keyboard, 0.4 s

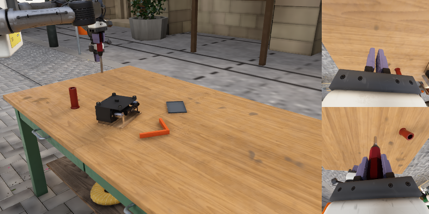R -341 268 1577, -1 100 0, -50 0 -87, 30. L -405 427 1802, 1 100 0, 62 0 -79, 8. Base. Camera 1363, -1 39 92, 100 2 0

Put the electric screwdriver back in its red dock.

R> x30 B -6 -4 1.6
